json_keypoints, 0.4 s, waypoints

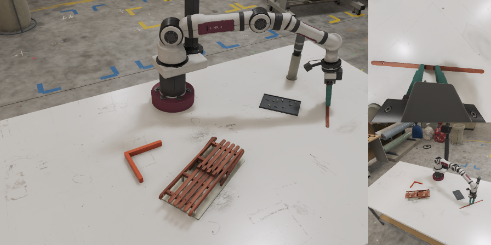R 295 534 18, 13 13 -98, 72 -70 0, 28. Camera 1057 -483 827, -69 35 -63, 45 89 0
{"arm": {"points": [279.5, 519.0, 135.7, 278.0, 550.9, 17.6, 312.3, 517.6, 17.8]}}

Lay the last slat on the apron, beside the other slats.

{"arm": {"points": [279.9, 517.7, 136.5, 283.1, 545.7, 18.7, 306.6, 522.8, 18.5]}}
